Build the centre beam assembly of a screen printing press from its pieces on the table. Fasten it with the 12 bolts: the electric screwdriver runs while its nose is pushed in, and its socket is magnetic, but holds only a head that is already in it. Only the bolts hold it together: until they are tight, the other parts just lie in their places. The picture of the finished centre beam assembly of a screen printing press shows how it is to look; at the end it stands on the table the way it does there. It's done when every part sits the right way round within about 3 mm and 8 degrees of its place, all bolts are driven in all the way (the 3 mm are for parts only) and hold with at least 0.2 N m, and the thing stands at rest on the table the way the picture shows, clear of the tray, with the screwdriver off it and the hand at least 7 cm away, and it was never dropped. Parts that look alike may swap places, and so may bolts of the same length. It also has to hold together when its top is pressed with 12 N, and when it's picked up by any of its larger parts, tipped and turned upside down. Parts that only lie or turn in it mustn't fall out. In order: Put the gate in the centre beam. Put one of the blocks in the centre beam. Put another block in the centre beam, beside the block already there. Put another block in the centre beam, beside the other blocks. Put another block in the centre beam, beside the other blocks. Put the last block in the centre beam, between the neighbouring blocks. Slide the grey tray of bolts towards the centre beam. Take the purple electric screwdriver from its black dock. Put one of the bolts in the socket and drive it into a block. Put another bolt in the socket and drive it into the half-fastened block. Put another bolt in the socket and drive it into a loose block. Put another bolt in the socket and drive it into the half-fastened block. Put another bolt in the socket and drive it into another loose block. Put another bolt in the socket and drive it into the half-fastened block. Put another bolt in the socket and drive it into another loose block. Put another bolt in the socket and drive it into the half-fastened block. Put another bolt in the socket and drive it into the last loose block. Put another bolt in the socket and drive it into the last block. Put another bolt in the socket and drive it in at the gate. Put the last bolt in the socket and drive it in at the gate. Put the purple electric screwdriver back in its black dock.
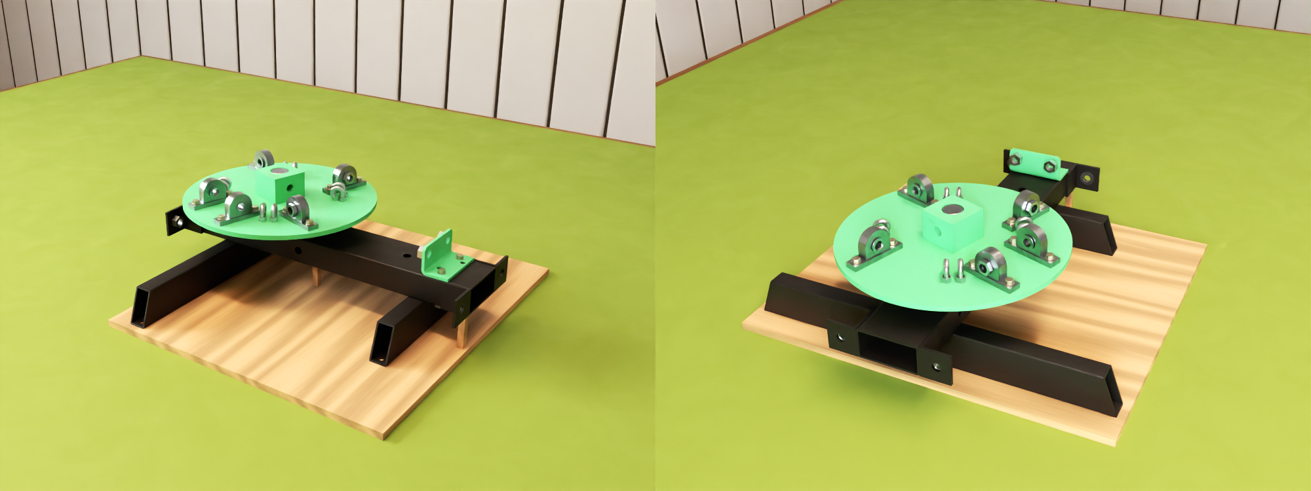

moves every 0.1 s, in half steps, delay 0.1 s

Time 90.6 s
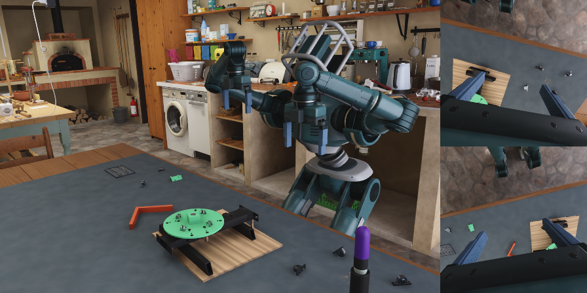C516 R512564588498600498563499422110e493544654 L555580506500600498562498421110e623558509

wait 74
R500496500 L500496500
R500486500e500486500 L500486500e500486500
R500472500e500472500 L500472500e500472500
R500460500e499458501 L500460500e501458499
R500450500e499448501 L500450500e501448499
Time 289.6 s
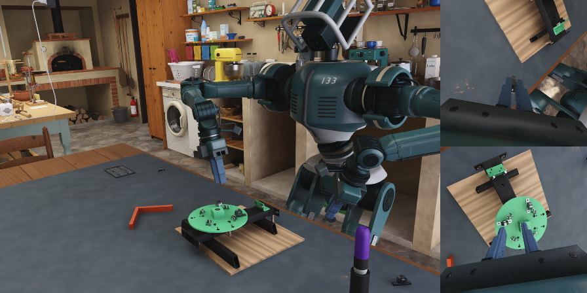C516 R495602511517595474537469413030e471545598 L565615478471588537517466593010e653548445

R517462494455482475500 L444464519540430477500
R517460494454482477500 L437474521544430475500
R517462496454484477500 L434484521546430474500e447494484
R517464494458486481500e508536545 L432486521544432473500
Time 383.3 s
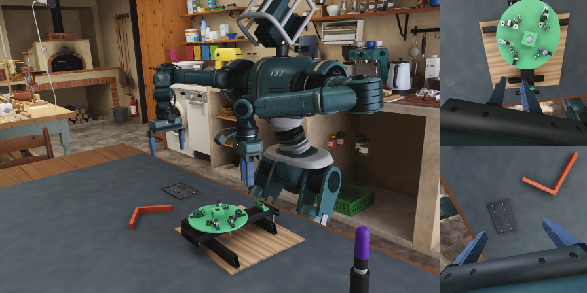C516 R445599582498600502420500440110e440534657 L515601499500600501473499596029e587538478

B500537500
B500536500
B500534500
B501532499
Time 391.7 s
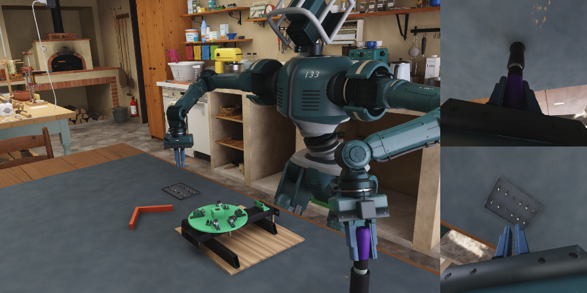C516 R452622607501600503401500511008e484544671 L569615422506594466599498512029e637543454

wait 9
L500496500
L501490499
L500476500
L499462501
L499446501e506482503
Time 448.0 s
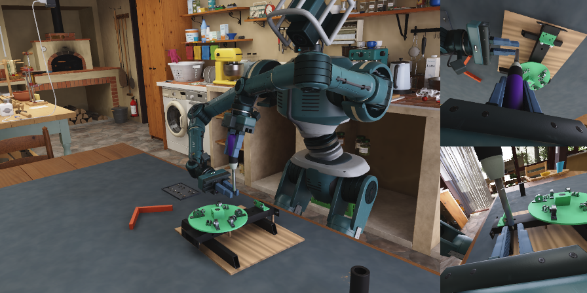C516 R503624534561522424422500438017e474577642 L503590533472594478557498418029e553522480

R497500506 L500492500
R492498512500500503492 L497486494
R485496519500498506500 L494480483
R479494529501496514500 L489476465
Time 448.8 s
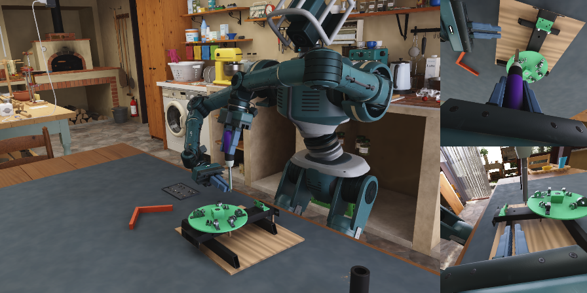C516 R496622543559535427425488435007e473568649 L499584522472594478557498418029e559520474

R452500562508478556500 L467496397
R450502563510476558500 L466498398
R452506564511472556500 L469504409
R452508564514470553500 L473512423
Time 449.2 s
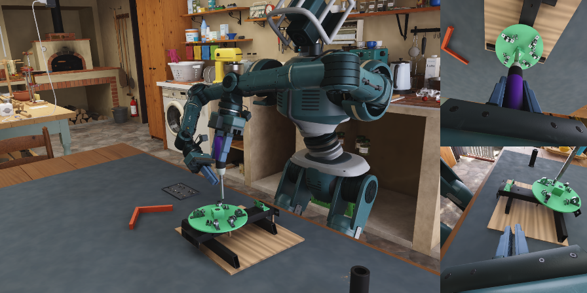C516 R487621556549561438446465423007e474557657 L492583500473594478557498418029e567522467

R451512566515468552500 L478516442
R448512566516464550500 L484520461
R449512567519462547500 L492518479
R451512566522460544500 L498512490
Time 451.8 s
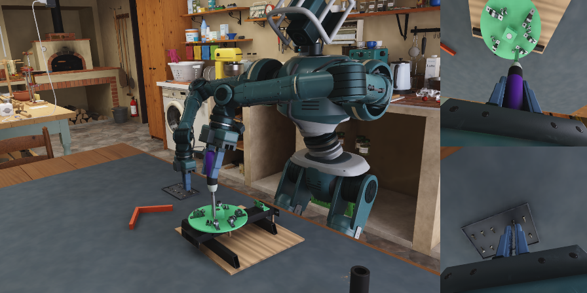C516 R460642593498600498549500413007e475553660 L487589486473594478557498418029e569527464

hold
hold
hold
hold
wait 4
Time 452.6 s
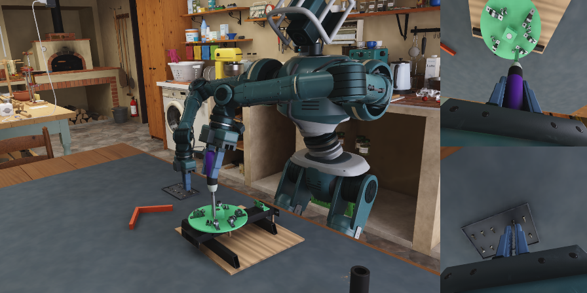C516 R460642593498600498549500413007e475553660 L487589486473594478557498418029e569527464

hold
hold
hold
hold
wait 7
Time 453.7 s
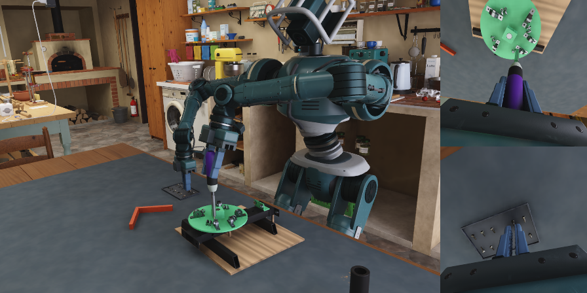C516 R460642593498600498549500413007e475553660 L487589486473594478557498418029e569527464

hold
hold
hold
hold
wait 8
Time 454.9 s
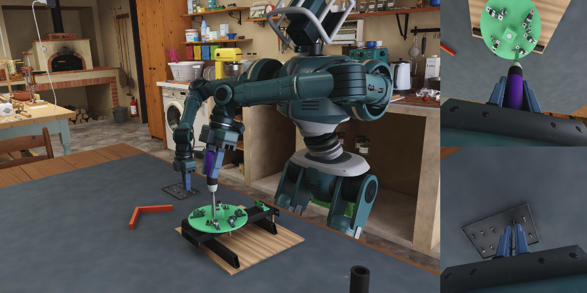C516 R460642593498600498549500413007e475553660 L487589486473594478557498418029e569527464

hold
hold
hold
hold
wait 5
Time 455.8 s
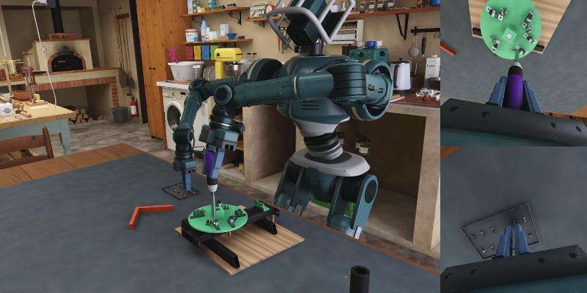C516 R460642593498600498549500413007e475553660 L487589486473594478557498418029e569527464

hold
hold
hold
hold
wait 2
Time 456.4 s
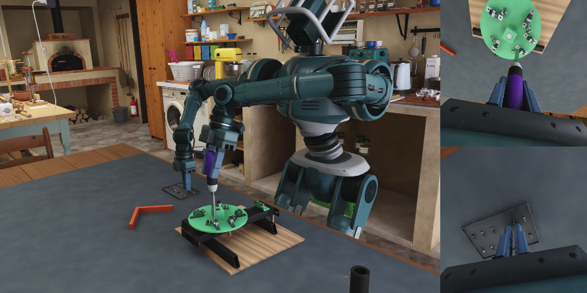C516 R460642593498600498549500413007e475553660 L487589486473594478557498418029e569527464

hold
hold
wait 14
R501502499 L500500500
R501506499 L501504501
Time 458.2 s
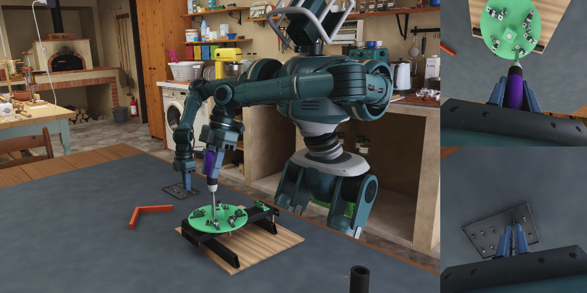C516 R460642593498600498549500413007e475553660 L487589486473594478557498418029e569527464

R500512497 L501508501
R499514499 L500510500
R500514500500502500500 L500508500
R501510501 L500504500
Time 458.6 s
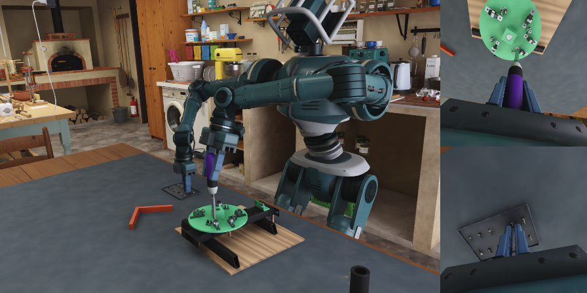C516 R460644593498600498549500413007e474553659 L487591486473594478557498418029e568528464

R501506501
L500502500
R500502500
L500502500
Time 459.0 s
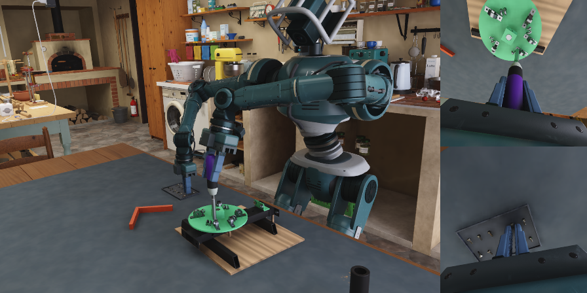C516 R460645593498600498548500413007e474554658 L487592486473594478557498418029e568528464

L500502500
R500502500500500500493
L499500501
hold
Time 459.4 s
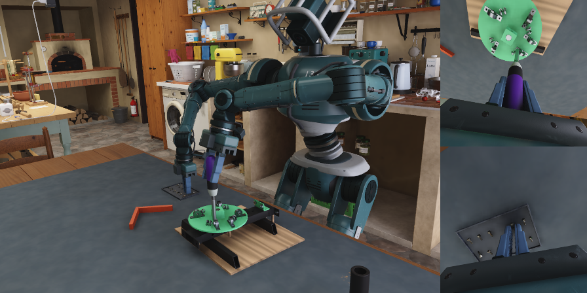C516 R460645593498600498548500413003e474554658 L487592486473594478557498418029e568529464

hold
hold
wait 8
R500496500 L501500501
R501490501 L500502500
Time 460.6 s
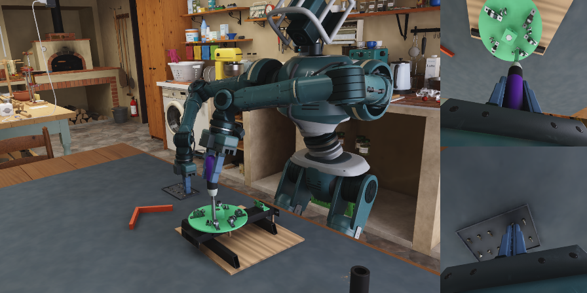C516 R460645593498600498548500413002e474554658 L487592486473594478557498418029e568529464

R507472493497504494500 L500504500
R512454484494510489500 L500506500
R523442469488520478500 L501508501
R536440457483528468500 L501508501
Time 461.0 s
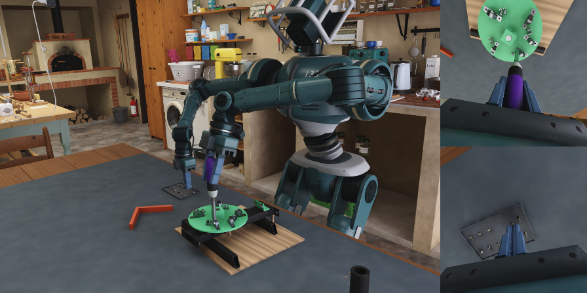C516 R462638591503600495544494410002e475552660 L487593486473594478557497418029e568529464

R543440447481534464500 L500514500
R546442441483536460500 L500516500
R548452436484536455500 L500516500
R549468431484534453500 L500516500
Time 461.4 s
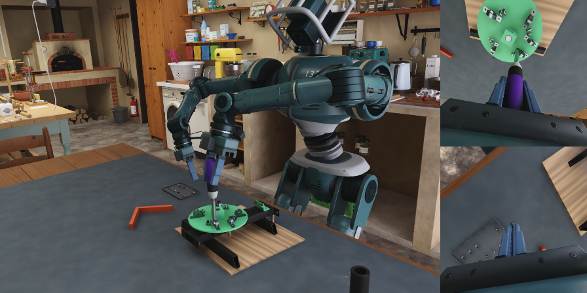C516 R470626580526594479516474405002e475551660 L487594486472593478557497418029e568530464

R553482427488532451500 L500516500
R556488424489532450500e480520465 L501518499
R556492421492530449500 Le501506499
R557492422493528448500
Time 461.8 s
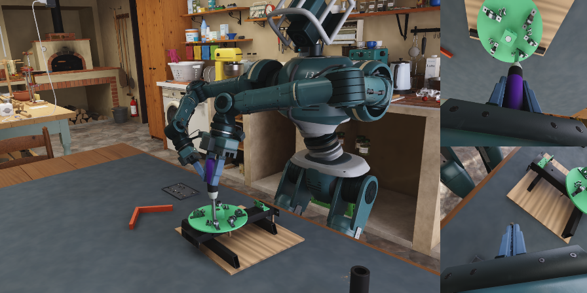C516 R481622564550578462483466408002e472554655 L487594486472593478557497418029e568530464

R559494424496524448500
R558496425498522446500 L500516500
R553498424499520445500
R552506425500518443500
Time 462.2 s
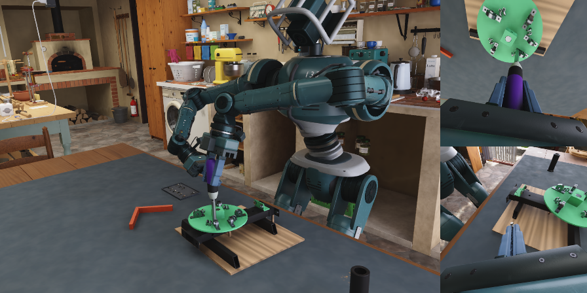C516 R493621549568554450456476414002e469561645 L487594486472593478557497418029e568530464

R548512433502516448500
R543514441502512453500
R531512458501508466500
R517508475500504479500
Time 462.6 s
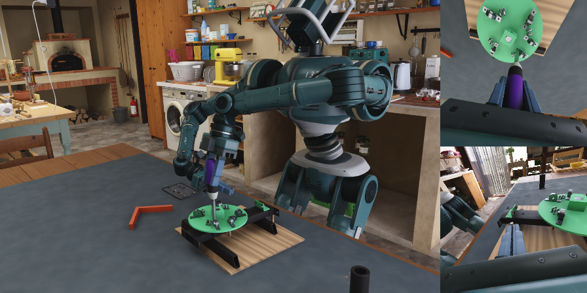C516 R502624535578527444442496418002e470574634 L487595486472593478557497418029e568530464

R507502490498502490500
R501500496500502497500
hold
hold
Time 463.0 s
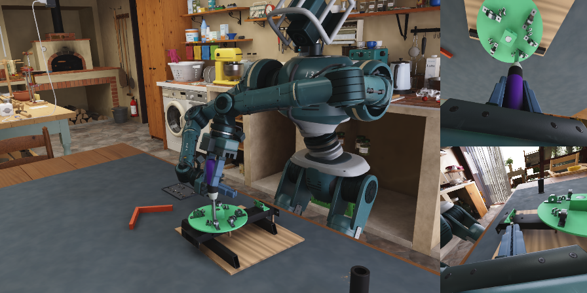C516 R504624533578522442440500420002e471578632 L487595486472593478557497418029e568530464

hold
hold
hold
hold
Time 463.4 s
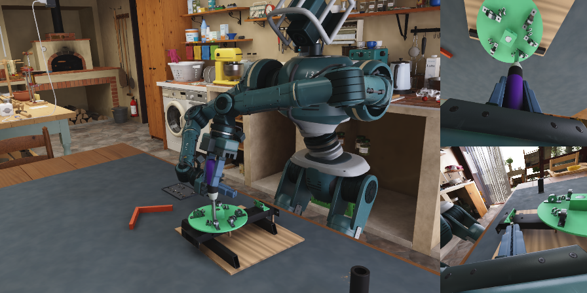C516 R504624533578522442440500420002e471578632 L487595486472593478557497418029e568530464

hold
R500502500
hold
hold
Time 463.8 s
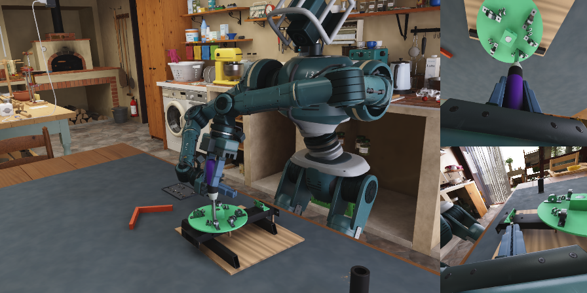C516 R504625533578522442440500420002e471578632 L487595486472593478557497418029e568530464

hold
hold
hold
hold
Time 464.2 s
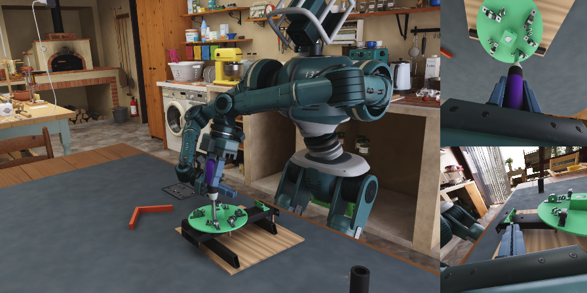C516 R504625533578522442440500420002e471578632 L487595486472593478558498419029e568530464

hold
hold
hold
L501506499
L501500499
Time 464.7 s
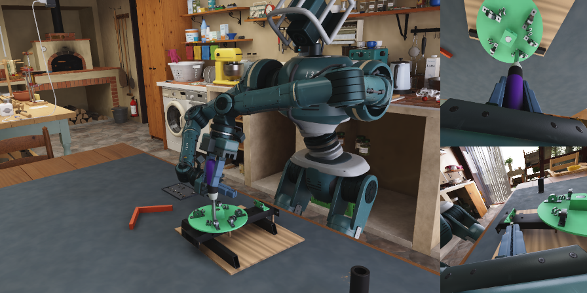C516 R504625533578522442440500420002e471578632 L487595486472593478557497418029e568530464

L500492500
L500482500
L501470499
L501466499
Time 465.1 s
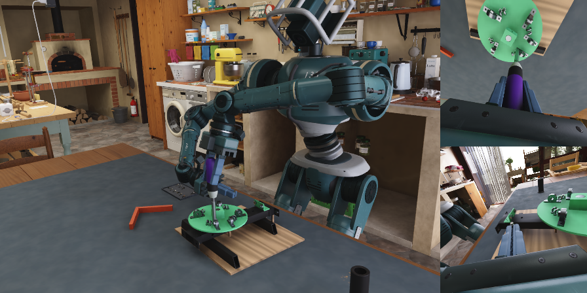C516 R504625533578522442440500420002e471578632 L487592486473594478557498418029e568529464

L500476500
L499488501
L499494501
hold
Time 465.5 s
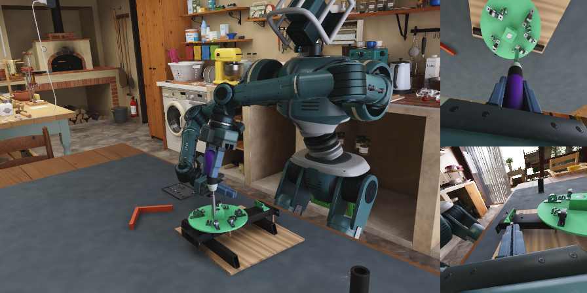C516 R504625533578522442440500420002e471578632 L487588486473594478557498418029e569527464

hold
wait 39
L501498501
L501492501
L502484507
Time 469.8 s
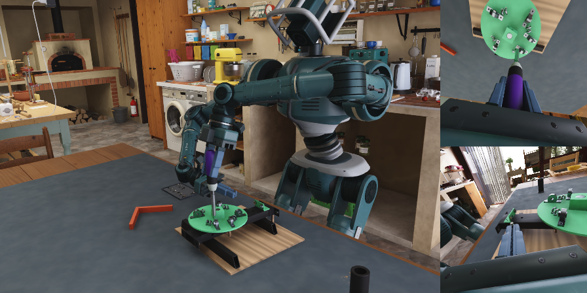C516 R504625533578522442440500420002e471578632 L487588486473594478557498418029e569527464

L508476521500502500500
L514474538500504500500
L519474556500506500500
L525480574500508500500
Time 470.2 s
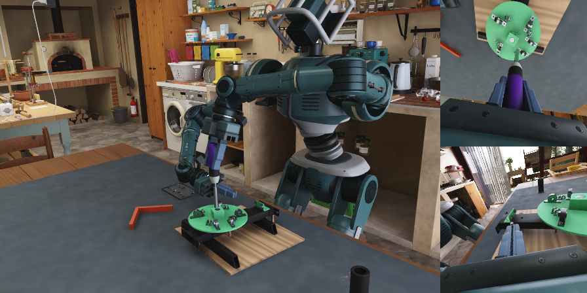C516 R504625533578522442440500420002e471578632 L489584491472594479556498417029e569525464

L529486586500508500500
L533488595500510500500
L533492598501510499500e476480527
L531496596501510499500
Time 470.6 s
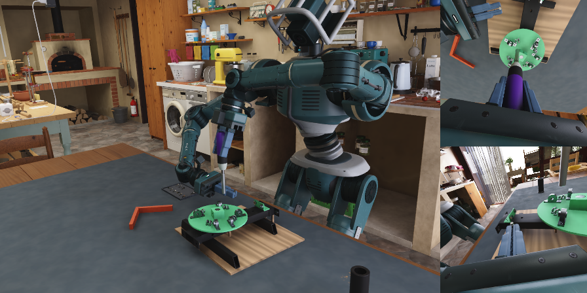C516 R504625533578522442440500420002e471578632 L495581510470594480550498413029e566521468

L528502591500508500500
L526508581500508500500
L523514564
L516516545503504500500
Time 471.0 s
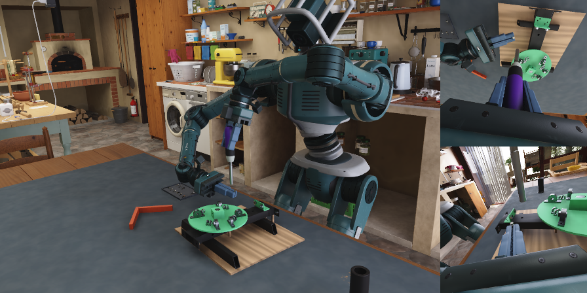C516 R504625533578522442440500420002e471578632 L501582528470594482545498411029e559518475

L508516527
L505512513500502500500
L502506504
hold
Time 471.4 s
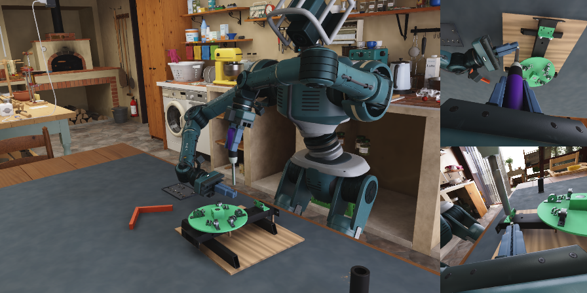C516 R504625533578522442440500420002e471578632 L503585533469594483544498410029e556519477

hold
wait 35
L501502501
L501510501
L501516501
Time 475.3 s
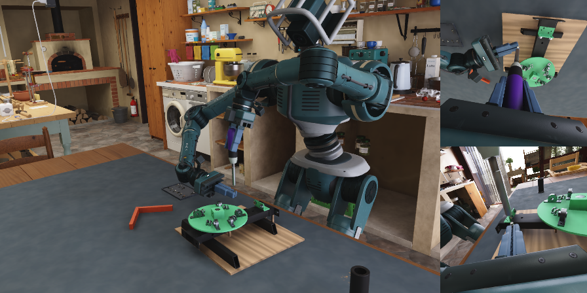C516 R504625533578522442440500420002e471578632 L503585533469594483544498410029e556520478

L500520500
L503518500
R500498500 L503512500
hold
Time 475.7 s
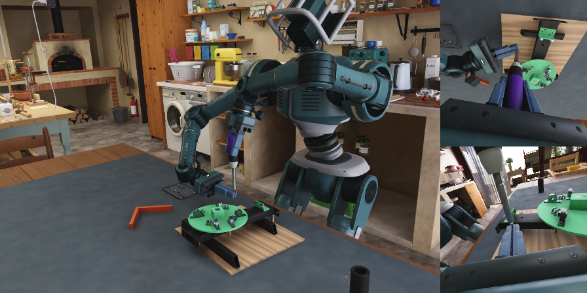C516 R504625533578522442440500420002e471578632 L503589533469594483544498410029e555522478

L500502500
hold
L501502501
R500500500 L501502501
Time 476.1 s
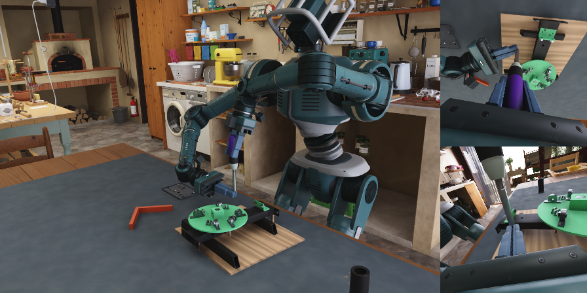C516 R504624533578522442441500420002e471578632 L503590533469594483544498410029e555522478

L500504500
L500504500
hold
hold
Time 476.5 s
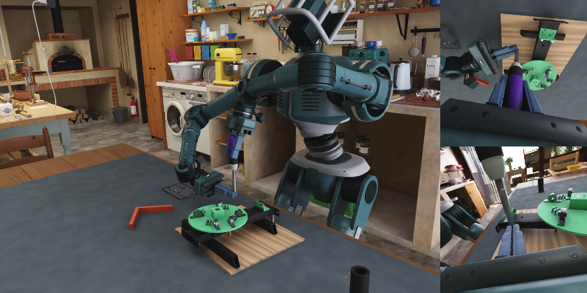C516 R504625533578523442440500420002e471578632 L503591533469594483544498410029e555522478

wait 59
R500498500499500499515
hold
hold
hold
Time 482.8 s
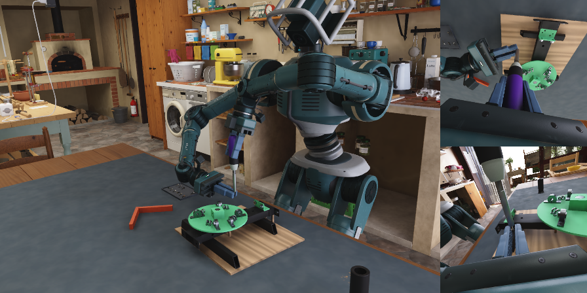C516 R504624533578522442440500420012e471578632 L503591533469594483543498410029e555522477

hold
R499502501 L500496500
R496500504500500500492 L500492500
R486498512500498503500 L498484493
R477494519500498506500 L496476483
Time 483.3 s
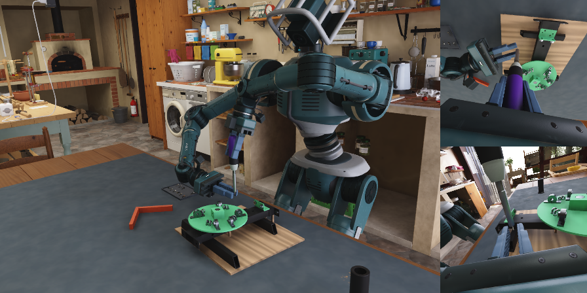C516 R503624534578522442441500420012e471578632 L503591533469594483544498410029e555522477

R466492531501498514500 L491472465
R458490546498496526500 L486474447
R450490560497492536500 L480478424
R445492569498488547500 L475484409
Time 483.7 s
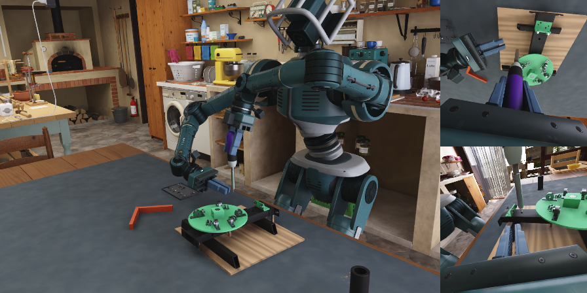C516 R497623540577530443442494419007e470573637 L501586526469594483544498410029e559521474

R442496575498484552500 L473492399
R441500579498480555500e505442551 L476496396e545508465
R441504582501478555500 L476498396
R440506583501476555500 L477496398
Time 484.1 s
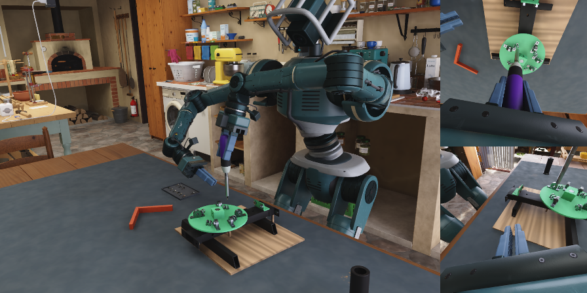C516 R485621555567555450457474413007e470562648 L496584506470594483543498410029e569522465

R440508583504472552500 L479500405
R441508582505470551500 L481506415
R440508583508470551500 L483514430
R439508585509468549500 L488520451
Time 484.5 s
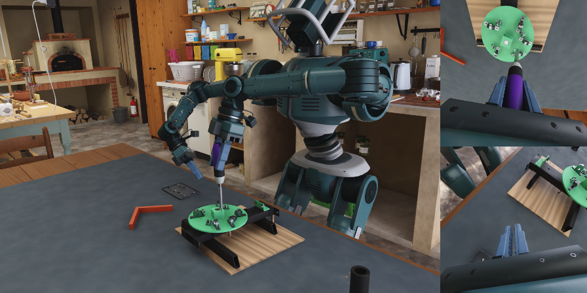C516 R473622572549579463487464407007e474554658 L491584486470594483543498410029e575526461

R436510585511464548500 L492520471
R439514582513464545500 L497516486
R441524579517464543500 L498510496
R447534576519464542500
